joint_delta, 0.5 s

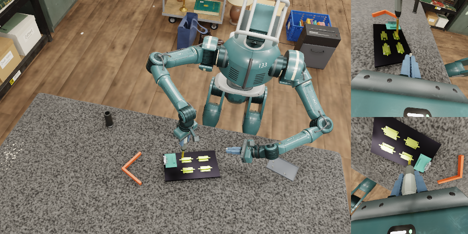R joints 110 44 -114 93 -76 80 -11, 496 -235 185, 0 0 -100, 83 -56 0, 27. L joints 57 37 -74 93 -59 46 -69, 442 -12 106, -9 -89 -44, -100 10 0, 2. Torso joints 351. Base. Camera 1270 -137 1359, -61 -12 -79, -23 97 3

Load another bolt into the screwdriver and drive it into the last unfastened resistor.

R538494516493529543499473 L501501500501500500501501 T499
